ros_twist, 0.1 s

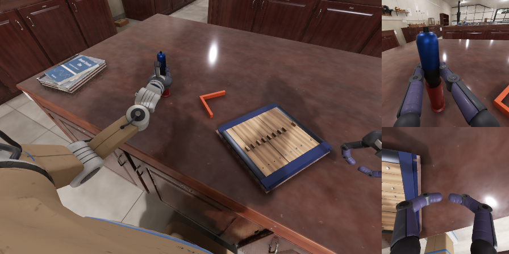R 534 -287 73, 0 0 -100, -45 -89 0, 11, tips 0 -14 130, 0 14 130. L 631 431 144, 95 28 -10, 28 -96 0, 26, tips 0 -8 150, 0 -51 156. Base. Head 28 50. Camera 96 36 545, 56 30 -77, 47 -88 0

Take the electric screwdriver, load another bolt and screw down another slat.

right_twist: {linear: {x: 0.000, y: 0.000, z: 0.000}, angular: {x: 0.00, y: 0.00, z: 0.00}}
right_gripper: {position: 0.011}
right_thumb: {thumb_x: 0.000, thumb_y: 0.000, thumb_z: 0.000}
right_index: {index_x: 0.000, index_y: 0.000, index_z: 0.000}
left_twist: {linear: {x: 0.000, y: 0.000, z: 0.016}, angular: {x: 0.00, y: 0.00, z: 0.00}}
left_gripper: {position: 0.011}
left_thumb: {thumb_x: 0.000, thumb_y: -0.013, thumb_z: -0.022}
left_index: {index_x: 0.000, index_y: 0.014, index_z: -0.007}
cmd_vel: {linear: {x: 0.000, y: 0.000}, angular: {z: 0.00}}
head: {pan: 0.00, tilt: 0.00}
